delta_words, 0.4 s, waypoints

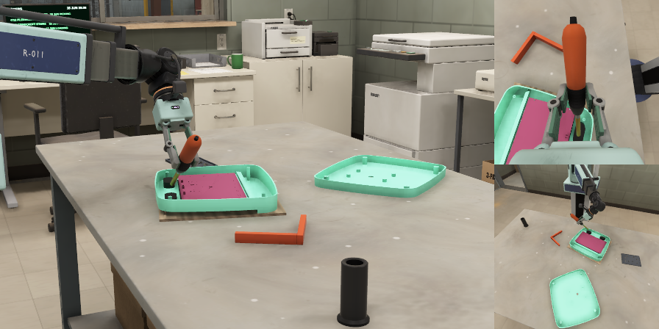R -134 336 1455, 26 78 -58, -91 0 -41, 29. Base. Camera 473, 0 23 97, 100 1 0

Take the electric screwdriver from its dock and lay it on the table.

R left 84 down 33 away 133 tipaway 15 tipleft 6 close 10 B500500500
